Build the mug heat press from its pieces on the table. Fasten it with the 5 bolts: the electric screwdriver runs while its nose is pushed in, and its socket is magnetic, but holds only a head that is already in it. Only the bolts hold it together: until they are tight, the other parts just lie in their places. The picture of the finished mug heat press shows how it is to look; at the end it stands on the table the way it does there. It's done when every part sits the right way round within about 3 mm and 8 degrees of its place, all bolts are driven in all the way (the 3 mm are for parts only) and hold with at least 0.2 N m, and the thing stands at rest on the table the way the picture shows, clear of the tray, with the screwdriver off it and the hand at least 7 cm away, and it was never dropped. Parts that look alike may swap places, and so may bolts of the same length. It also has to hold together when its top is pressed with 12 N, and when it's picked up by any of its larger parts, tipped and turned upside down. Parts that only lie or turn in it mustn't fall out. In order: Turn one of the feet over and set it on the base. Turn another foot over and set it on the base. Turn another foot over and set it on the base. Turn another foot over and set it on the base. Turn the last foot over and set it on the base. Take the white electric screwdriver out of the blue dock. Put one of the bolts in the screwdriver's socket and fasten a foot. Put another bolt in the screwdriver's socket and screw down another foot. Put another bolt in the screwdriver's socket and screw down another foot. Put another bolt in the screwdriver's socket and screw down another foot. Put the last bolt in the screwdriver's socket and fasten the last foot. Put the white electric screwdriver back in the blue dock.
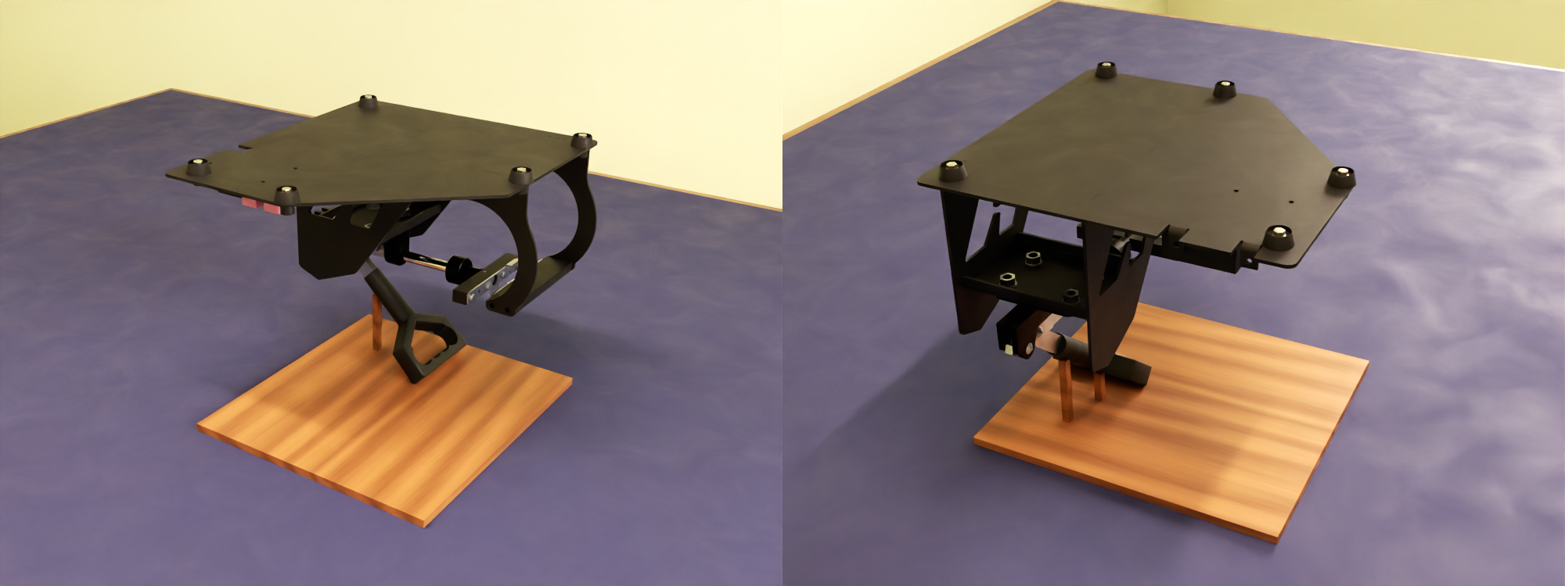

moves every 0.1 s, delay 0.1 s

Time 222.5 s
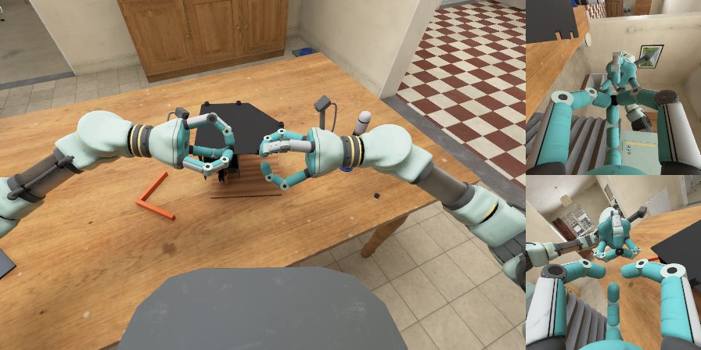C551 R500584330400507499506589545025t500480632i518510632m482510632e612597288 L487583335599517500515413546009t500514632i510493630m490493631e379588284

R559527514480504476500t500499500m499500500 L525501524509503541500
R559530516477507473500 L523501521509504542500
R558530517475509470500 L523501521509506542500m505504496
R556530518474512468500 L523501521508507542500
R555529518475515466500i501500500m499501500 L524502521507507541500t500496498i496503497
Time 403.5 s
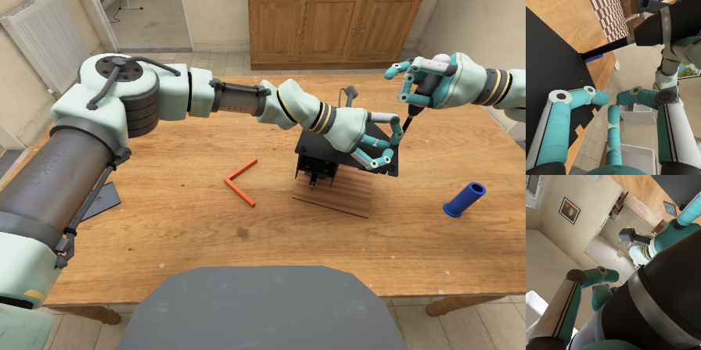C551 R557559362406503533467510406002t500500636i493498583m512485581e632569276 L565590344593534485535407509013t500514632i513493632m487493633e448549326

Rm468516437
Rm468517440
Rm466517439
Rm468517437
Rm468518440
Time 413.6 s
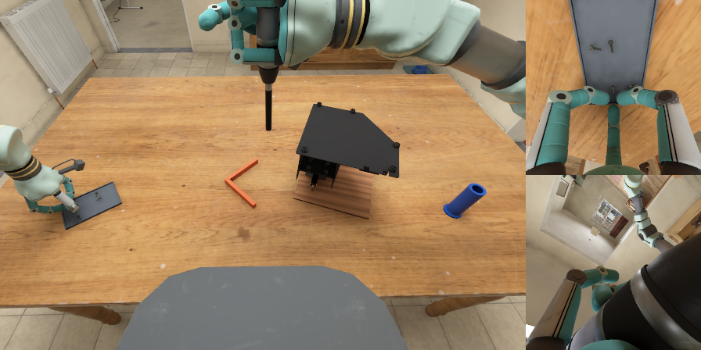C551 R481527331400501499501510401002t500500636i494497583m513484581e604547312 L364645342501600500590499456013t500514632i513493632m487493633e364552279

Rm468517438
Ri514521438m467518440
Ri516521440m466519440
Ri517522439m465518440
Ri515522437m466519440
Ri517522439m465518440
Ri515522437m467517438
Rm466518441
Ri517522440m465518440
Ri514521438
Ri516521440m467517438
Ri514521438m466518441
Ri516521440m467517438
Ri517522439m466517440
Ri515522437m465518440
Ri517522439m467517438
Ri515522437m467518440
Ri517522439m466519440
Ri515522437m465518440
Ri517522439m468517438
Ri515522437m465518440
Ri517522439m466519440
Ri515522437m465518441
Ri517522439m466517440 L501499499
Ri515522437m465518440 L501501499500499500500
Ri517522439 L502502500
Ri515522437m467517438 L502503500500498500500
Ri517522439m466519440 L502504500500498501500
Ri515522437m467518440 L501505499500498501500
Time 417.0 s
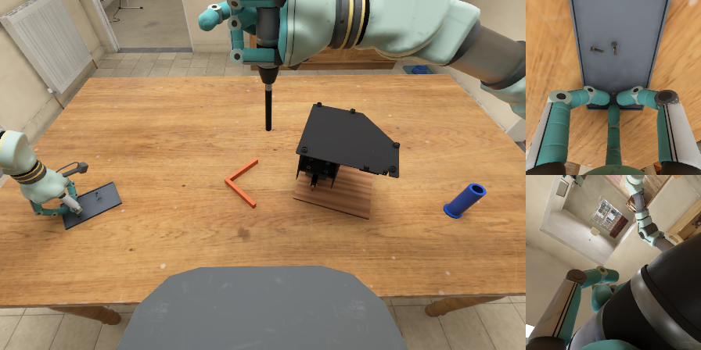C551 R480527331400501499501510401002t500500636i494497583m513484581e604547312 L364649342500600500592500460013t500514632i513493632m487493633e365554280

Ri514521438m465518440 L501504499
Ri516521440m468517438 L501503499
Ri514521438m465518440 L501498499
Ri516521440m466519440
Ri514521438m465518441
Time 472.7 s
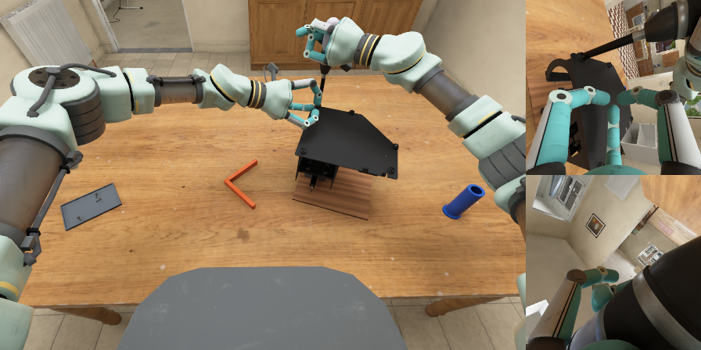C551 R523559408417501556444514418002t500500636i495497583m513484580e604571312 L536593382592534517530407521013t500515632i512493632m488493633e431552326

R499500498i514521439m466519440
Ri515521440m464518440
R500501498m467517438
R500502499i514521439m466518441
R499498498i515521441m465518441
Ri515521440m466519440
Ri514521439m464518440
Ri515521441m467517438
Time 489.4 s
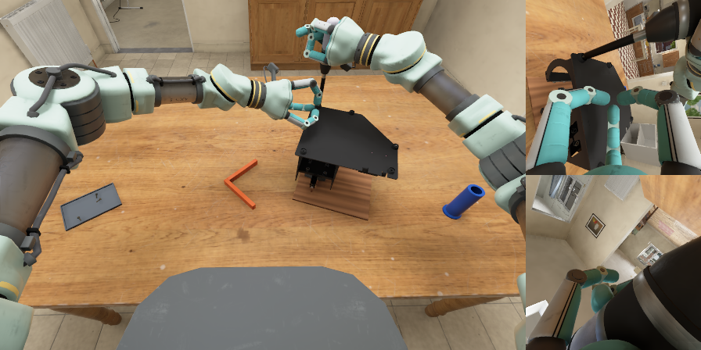C551 R523559408417501556444514418002t500500636i495497583m513484580e604571312 L536593382592534517530407521013t500515632i512493632m488493633e431552326

R500499498i515521440m466519441
Ri514521439m465518440
R499500498i515521441m466519441
R498501498i515521440m465518440
Ri514521439m466519441
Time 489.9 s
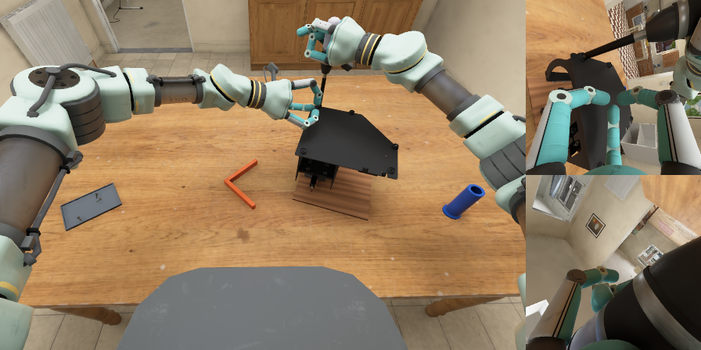C551 R523561405417501556445514418002t500500636i495497583m513484580e604573310 L536595379592534518530407521013t500515632i512493632m488493633e430555323

R499498498i515521441m465518440
Ri515521440m466519441
Ri514521439m465518440
Ri515521441m466519441
Ri515521440m465518440
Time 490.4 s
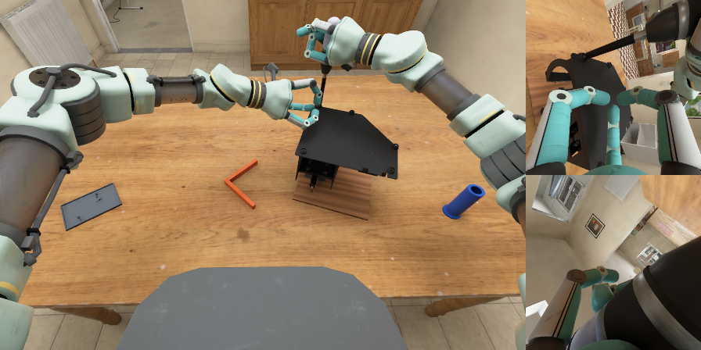C551 R523561405417501556445514418002t500500636i495497583m513484580e604573310 L536595379592534518530407521013t500515632i512493632m488493633e431555323

Ri514521439m466519441
Ri515521441m465518440
Ri515521440m466519441
Ri514521439m465518440
Ri515521441m466519441
Ri515521440m465518440
Ri514521439m466519441
Ri515521441m465518440
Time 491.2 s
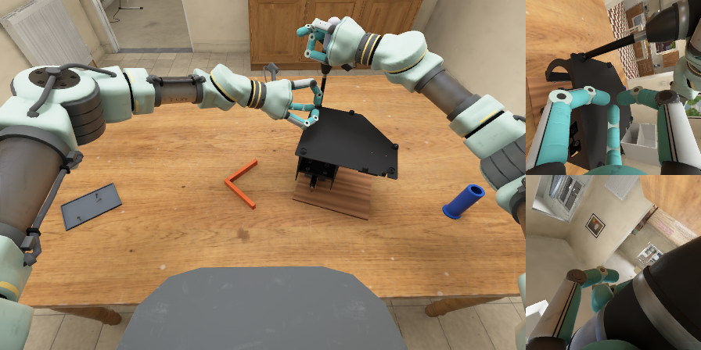C551 R523561405417501556445514418002t500500636i495497583m513484580e604573310 L536595379592534518530407521013t500515632i512493632m488493633e431555323

Ri515521440m466519441
Ri514521439m465518440
Ri515521441m466519441
Ri515521440m465518440
Ri514521439m466519441
Ri515521441m465518440
Ri515521440m466519441
Ri514521439m465518440
Ri515521441m466519441
Ri515521440m465518440
Ri514521439m466519441
Ri515521441m465518440
Ri515521440m466519441
Ri514521439m465518440
Ri515521441m466519441
Ri515521440m465518440
Ri514521439m466519441
R498497498i515521441m465518440
R498496498i515521440m466519441
R496495498i514521439m465518440
R495495498i515521441m466519441
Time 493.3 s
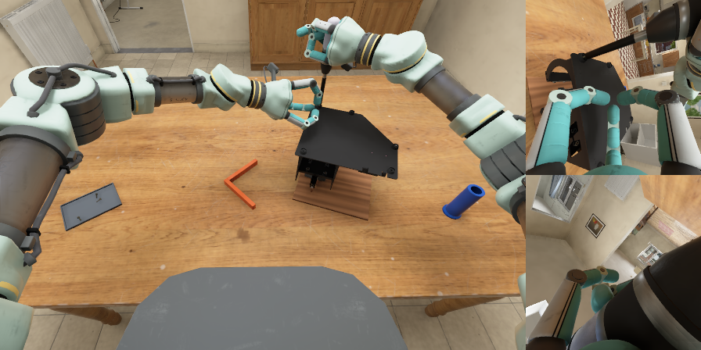C551 R523561405417501556445514418002t500500636i495497583m513484580e604573310 L536595379592534518530407521013t500515632i512493632m488493633e431555323

R496496498i515521440m465518440
Ri514521439m466519441
R499498498i515521441m465518440
R499499498i515521440m466519441
R499500498i514521439m465518440
Ri515521441m466519441
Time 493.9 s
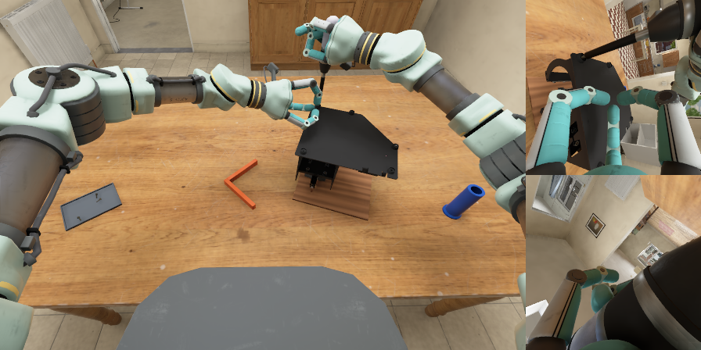C551 R523558408417501556444514418002t500500636i495497583m513484580e604571312 L536593382592534517530407521013t500515632i512493632m488493633e431552326

R499500499i515521440m465518440
R499500499i514521439m466519441
R499500498i515521441m465518440
Ri515521440m466519441
R499500498i514521439m465518440
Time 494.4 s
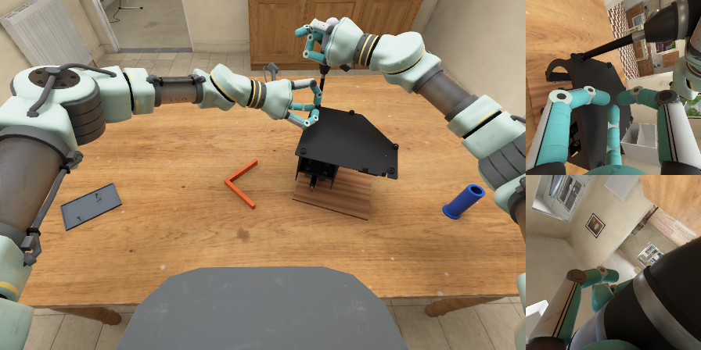C551 R523559408417501556444514418002t500500636i495497583m513484580e603571312 L536593382592534517530407521013t500515632i512493632m488493633e431552326

Ri515521441m466519441
R500500499i515521440m465518440
Ri514521439m466519441
R499501498i515521441m465518440
R499498498i515521440m466519441
Ri514521439m465518440
Ri515521441m466519441
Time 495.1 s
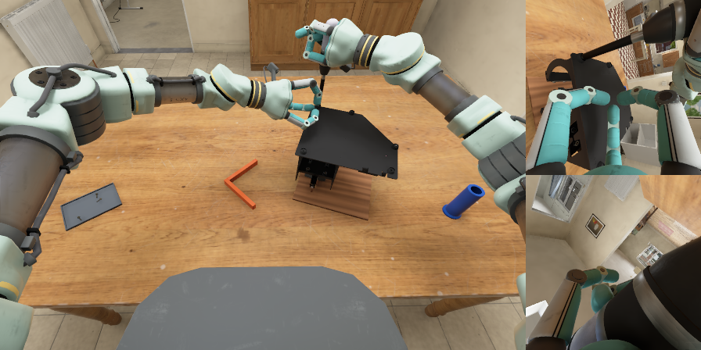C551 R522562405417501556445514418002t500500636i495497583m513484580e603574310 L536595379592534518530407521013t500515632i512493632m488493633e431555323

Ri515521440m465518440
Ri514521439m466519441
Ri515521441m465518440
Ri515521440m466519441
Ri514521439m465518440
Ri515521441m466519441
Ri515521440m465518440
Ri514521439m466519441
Ri515521441m465518440
Ri515521440m466519441
Ri514521439m465518440
Ri515521441m466519441
Ri515521440m465518440
Ri514521439m466519441
Ri515521441m465518440
Ri515521440m466519441
Ri514521439m465518440
Ri515521441m466519441
Ri515521440m465518440
Ri514521439m466519441
Ri515521441m465518440
Ri515521440m466519441
Ri514521439m465518440
Ri515521441m466519441
Ri515521440m465518440
R499499499i514521439m466519441
R498500499i515521441m465518440
R498501500i515521440m466519441
R497502500i514521439m465518440
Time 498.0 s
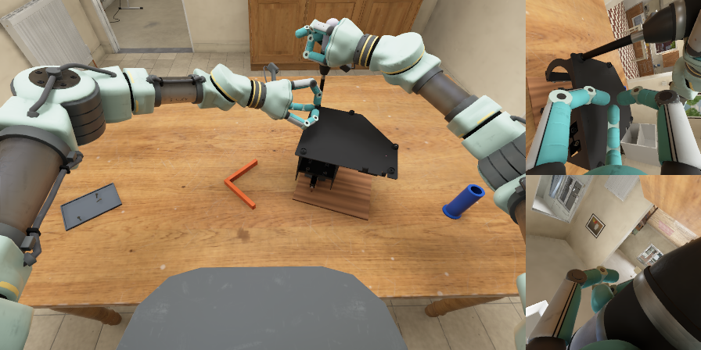C551 R522562405417501556445514418002t500500636i495497583m513484580e603574310 L536595379592534518530407521013t500515632i512493632m488493633e431555323

R497504500i515521441m466519441
R497504499i515521440m465518440
R497505499i514521439m466519441
Ri515521441m465518440
R498504498i515521440m466519441
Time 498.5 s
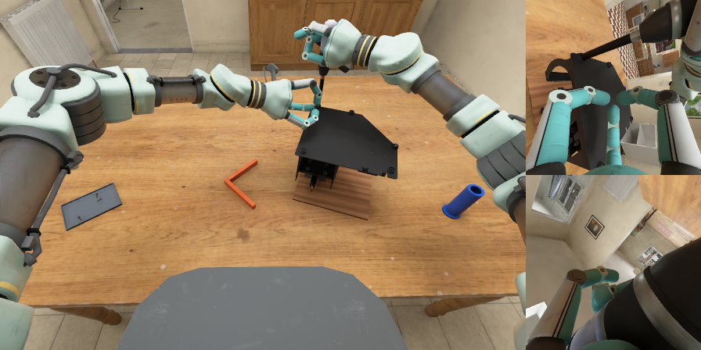C551 R522563406417502556445514418002t500500636i495497583m513484580e603573311 L536595380592534518530407521013t500515632i512493632m488493633e431555323

R498504498i514521439m464518441
Ri515521441m466517441
Ri515521440m464518440
Ri514521439m466519440
Ri515521441m464518441
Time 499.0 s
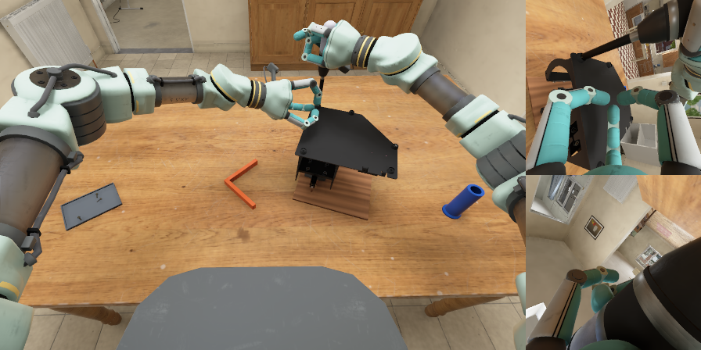C551 R521563406417503556445515418002t500500636i495497583m513484580e603573311 L536595380592534518530407521013t500515632i512493632m488493633e431555324

R499503498i515521440m465519441
Ri514521439m466518441
Ri515521441m467517438
Ri515521440m466518441
R499503498i514521439m467517438
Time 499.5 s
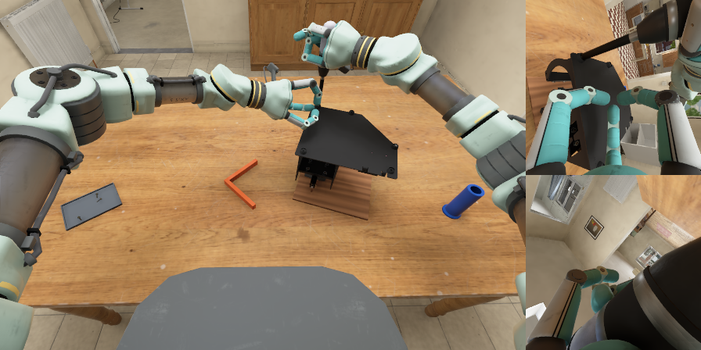C551 R522563406417503556445515418002t500500636i495497583m513484580e603573311 L536595380592534518530407521013t500515632i512493632m488493633e431555324

Ri515521441m466518441
R499504498i515521440m467517438
Ri514521439m466518441
R498504498i515521441m467517438
R498504498i515521440m466518441
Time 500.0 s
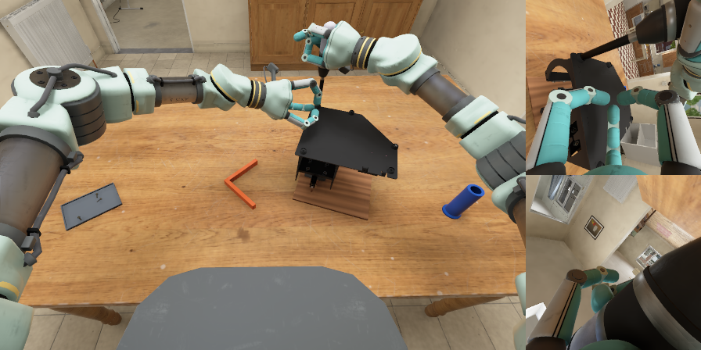C551 R522564406417503556445515418002t500500636i495497583m513484580e603574311 L536595380592534518530407521013t500515632i512493632m488493633e431555324

Ri514521439m467517438
Ri515521441m466518441
R499504498i515521440m467517438
R498504498i514521439m466518441
Ri515521441m467517438
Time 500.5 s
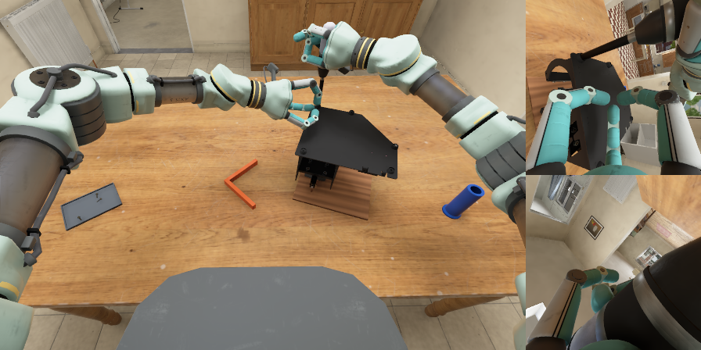C551 R521564406417503556445515418002t500500636i495497583m513484580e603574311 L536595380592534518530407521013t500515632i512493632m488493633e431555324

R498504499i515521440m466518441
Ri514521439m467517438
R499505498i515521441m466518441
Ri515521440m467517438
Ri514521439m466518441
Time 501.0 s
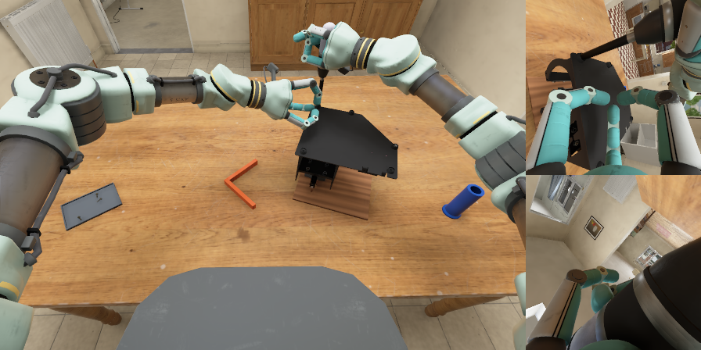C551 R521564406417503556445515418002t500500636i495497583m513484580e602574311 L536595380592534518530407521013t500515632i512493632m488493633e431555324

Ri515521441m467517438
R499505498i515521440m466518441
Ri514521439m467517438
Ri515521441m466518441
Ri515521440m467517438
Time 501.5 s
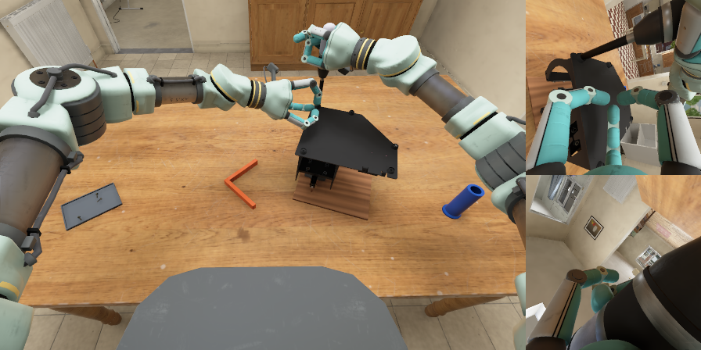C551 R521564406417503556445515418002t500500636i495497583m513484580e603574311 L536595380592534518530407521013t500515632i512493632m488493633e431555324

Ri514521439m466518441
Ri515521441m467517438
Ri515521440m466518441
Ri514521439
Ri515521441
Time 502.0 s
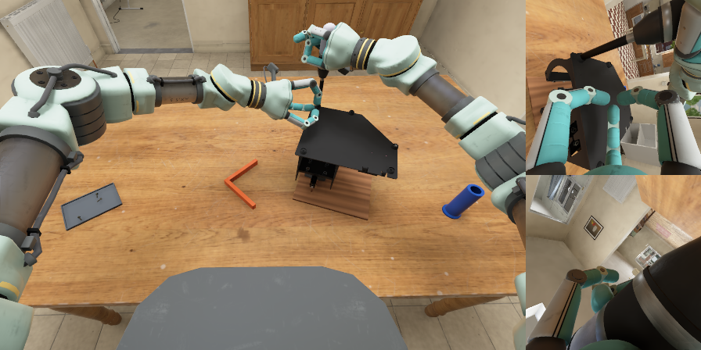C551 R521564406417503556445515418002t500500636i495497583m513484580e603574311 L536595380592534518530407521013t500515632i512493632m488493633e431555324

Ri515521440m465518440
Ri514521439m464518441
Ri515521441m467517438
Ri515521440m466518441
Ri514521439
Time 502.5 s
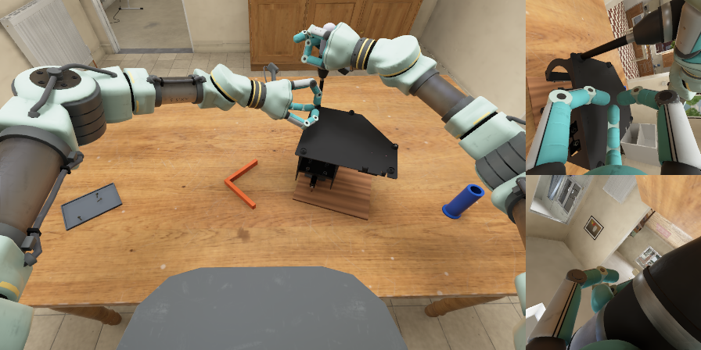C551 R521564406417503556445515418002t500500636i495497583m513484580e603574311 L536595380592534518530407521013t500515632i512493632m488493633e431555324

Ri515521441m464518440
Ri515521440m467517438
Ri514521439m466518441
Ri515521441m465518440
Ri515521440m466518441
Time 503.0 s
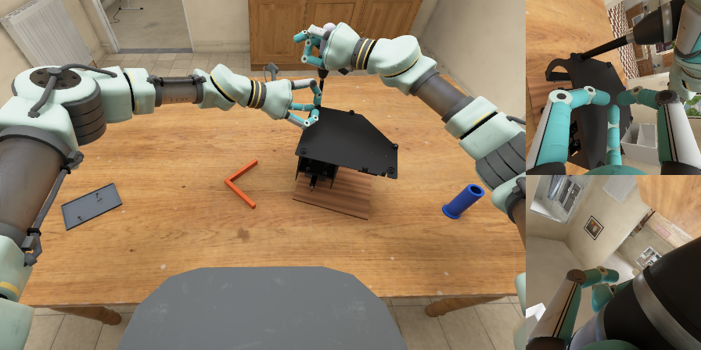C551 R521564406417503556445515418002t500500636i495497583m513484580e603574311 L536595380592534518530407521013t500515632i512493632m488493633e431555324

Ri514521439m467517438
Ri515521441m466519441
Ri515521440
Ri514521439m466518441
Ri515521441m467517438
